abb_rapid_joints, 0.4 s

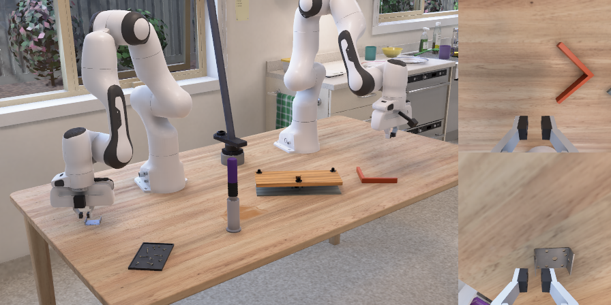R joints -71 17 -2 157 3 7 -41, 171 -727 32, 0 0 -100, 56 83 0, 16. L joints -18 0 13 148 0 32 -5, 499 399 160, 0 0 -100, 0 -100 0, 16. Camera 1762 -1280 768, -77 55 -31, 59 81 -2
T_ROB_R: MoveAbsJ [-70.6,17.0,-1.5,156.6,2.9,6.6,-41.0], vmax, fine, tool0;
T_ROB_R: g_MoveTo 15.7;
T_ROB_L: MoveAbsJ [-18.1,-0.1,12.9,148.5,0.2,31.7,-5.3], vmax, fine, tool0;
T_ROB_L: g_MoveTo 16.1;

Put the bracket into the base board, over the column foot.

T_ROB_R: MoveAbsJ [-71.7,20.6,-0.8,155.9,2.3,3.7,-43.2], vmax, fine, tool0;
T_ROB_R: g_MoveTo 0.0;
T_ROB_L: MoveAbsJ [-18.1,-0.2,12.9,148.4,0.2,31.7,-5.3], vmax, fine, tool0;
